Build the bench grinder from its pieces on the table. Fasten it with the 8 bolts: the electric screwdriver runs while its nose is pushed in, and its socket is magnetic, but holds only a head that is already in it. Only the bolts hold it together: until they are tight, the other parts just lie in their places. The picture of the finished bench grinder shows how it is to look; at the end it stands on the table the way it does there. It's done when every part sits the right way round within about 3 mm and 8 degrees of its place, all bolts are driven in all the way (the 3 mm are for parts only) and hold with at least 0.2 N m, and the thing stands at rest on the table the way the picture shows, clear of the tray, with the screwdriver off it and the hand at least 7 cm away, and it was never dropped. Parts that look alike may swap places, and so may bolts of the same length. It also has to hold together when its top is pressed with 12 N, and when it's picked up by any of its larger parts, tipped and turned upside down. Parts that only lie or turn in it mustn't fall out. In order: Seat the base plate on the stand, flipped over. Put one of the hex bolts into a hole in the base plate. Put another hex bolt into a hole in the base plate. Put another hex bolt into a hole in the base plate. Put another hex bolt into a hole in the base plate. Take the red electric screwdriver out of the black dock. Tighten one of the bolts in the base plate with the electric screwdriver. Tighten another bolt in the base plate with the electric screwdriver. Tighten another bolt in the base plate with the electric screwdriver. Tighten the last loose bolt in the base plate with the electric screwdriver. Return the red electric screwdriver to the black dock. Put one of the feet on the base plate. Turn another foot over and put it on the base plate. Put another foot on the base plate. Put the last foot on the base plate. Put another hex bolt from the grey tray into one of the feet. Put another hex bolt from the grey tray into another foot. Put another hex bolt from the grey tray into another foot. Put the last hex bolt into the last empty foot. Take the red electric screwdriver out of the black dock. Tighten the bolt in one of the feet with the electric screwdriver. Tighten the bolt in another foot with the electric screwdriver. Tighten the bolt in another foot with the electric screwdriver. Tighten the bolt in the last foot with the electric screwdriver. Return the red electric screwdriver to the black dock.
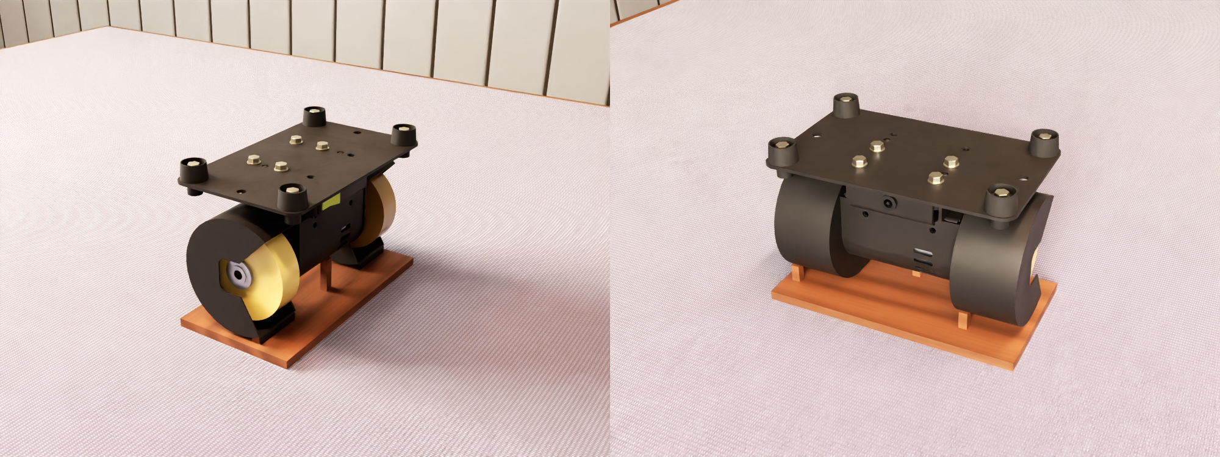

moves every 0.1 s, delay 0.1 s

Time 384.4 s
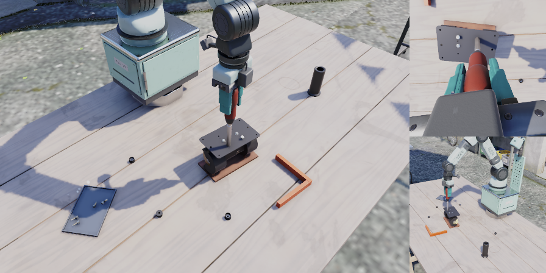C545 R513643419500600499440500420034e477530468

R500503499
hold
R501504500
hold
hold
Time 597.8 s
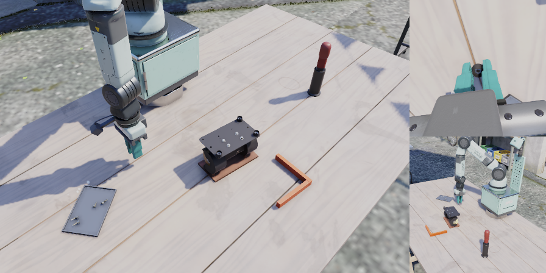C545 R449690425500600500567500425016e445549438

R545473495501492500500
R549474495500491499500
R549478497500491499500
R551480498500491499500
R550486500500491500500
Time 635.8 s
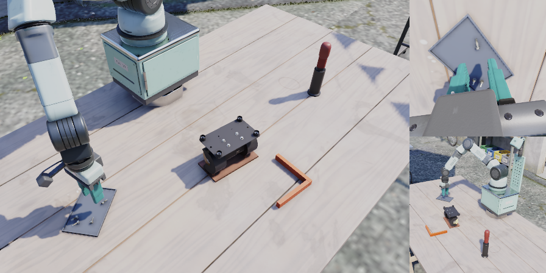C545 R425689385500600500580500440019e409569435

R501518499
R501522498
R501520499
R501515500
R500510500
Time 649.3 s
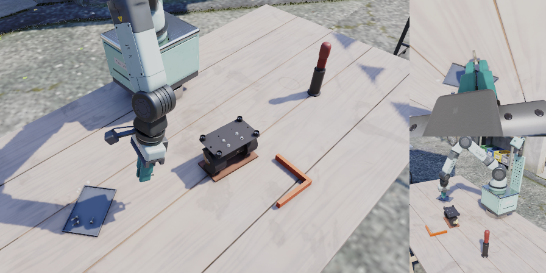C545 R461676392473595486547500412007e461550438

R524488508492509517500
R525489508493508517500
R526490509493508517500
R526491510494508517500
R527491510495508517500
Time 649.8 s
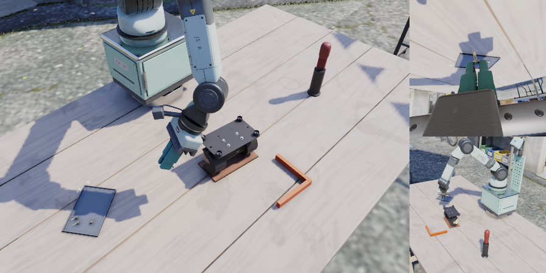C545 R474670397443580480533500406007e488554446

R526492509495506518500
R527493509495504518500
R526494509495502518500
R526494509496501517500
R527495509496501517500
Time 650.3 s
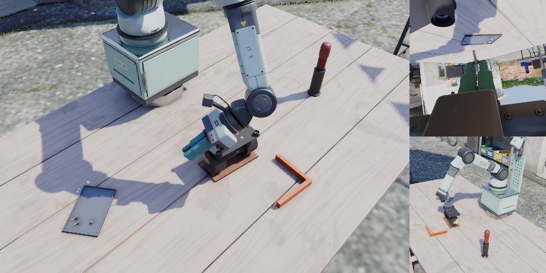C545 R488666402420556478526500403007e507566451

R528496510496500518500
R526497510496500518500
R525497509496500517500
R521498508496500514500
R517499507497500512500
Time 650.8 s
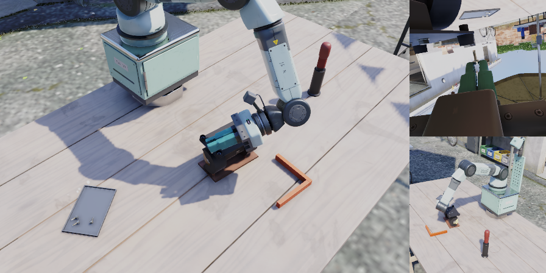C545 R502665407407528476525500403007e520584458

R512500506498500508500
R507500503499500505500
hold
R502500500
hold
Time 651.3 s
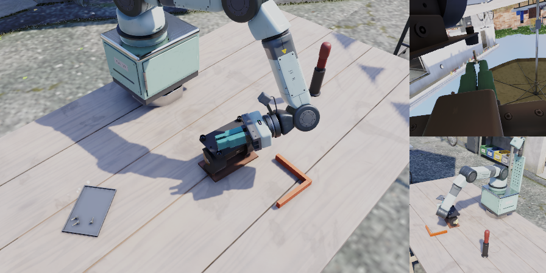C545 R505664409405519475525500403007e523590460

hold
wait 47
R500502500
R500504500
R500504500
R500504500
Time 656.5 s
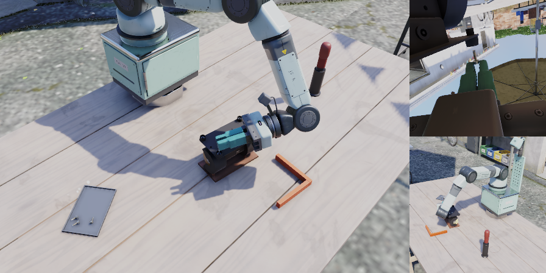C545 R505665409405519475525500403007e524591459

R500504500
R500505500
hold
hold
R500501500
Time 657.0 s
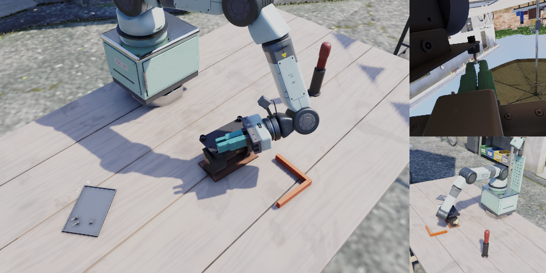C545 R505667409405519475525500403007e524593459

R499502500
R500503500
R500502500
R500502500
R500502500
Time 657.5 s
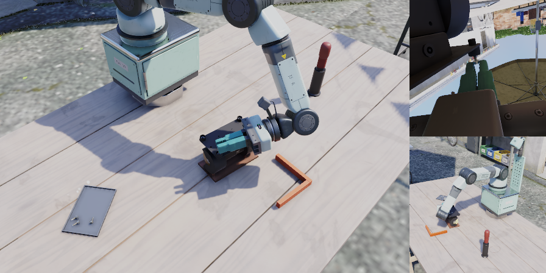C545 R505668409405519475525500403007e524594459

R500503500
R500503500
R500503500
R500502500
R500502500
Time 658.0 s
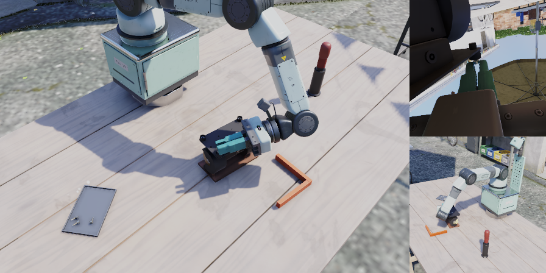C545 R505670409405519475525500403007e524595459

R500502500
hold
hold
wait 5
R500501499
hold
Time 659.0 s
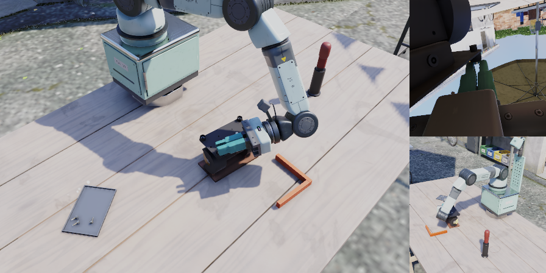C545 R506670409405519475525500403007e524596459

R500501498
hold
R501501499
R501501500
R500501500
hold
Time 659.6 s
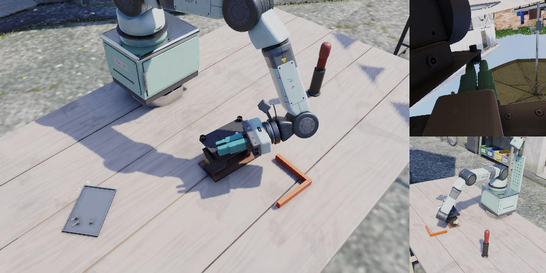C545 R506670409405518475525500403007e524596459

R499501500
hold
hold
R499502499
hold
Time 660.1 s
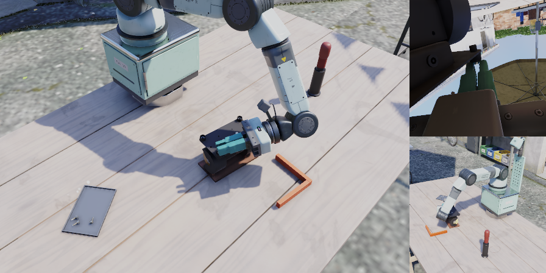C545 R506670409405519475525500403007e524596459

R500501498
hold
R500501499
hold
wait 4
Re505502507
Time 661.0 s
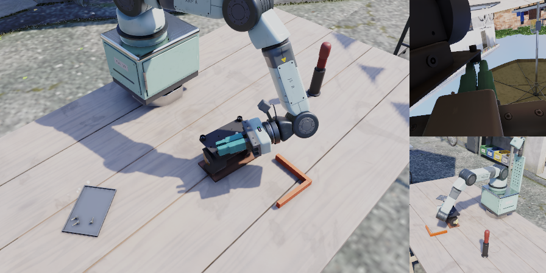C545 R506670409405519475525500403007e524596459

hold
R500501500
R499501500499499500514
R500501500499499500506
R500501499500500500500
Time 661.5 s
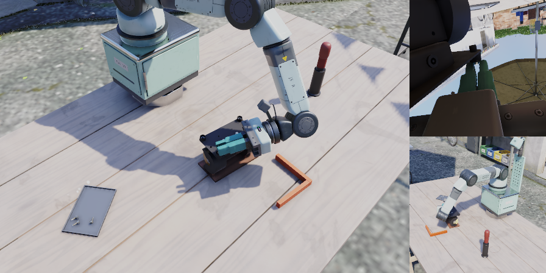C545 R506670409405518475526500403009e525596461

hold
hold
R500499501
hold
R500500500
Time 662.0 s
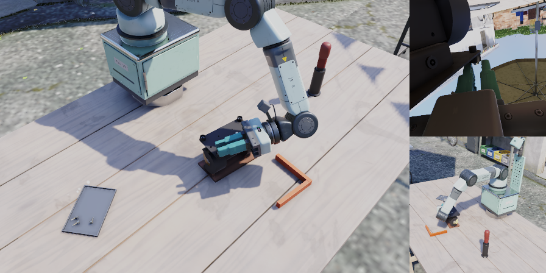C545 R505670409405518475526500403013e525596461

hold
hold
hold
hold
hold
